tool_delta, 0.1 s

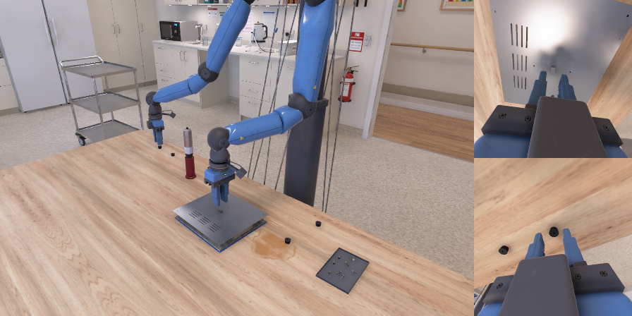R -410 650 1535, 0 100 1, -51 0 86, 36. L -58 608 921, -1 100 -1, 72 1 69, 24. Base. Camera 694, 0 44 90, 100 0 0

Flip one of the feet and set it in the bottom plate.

R499500501500500500494 L500500500 B500500500
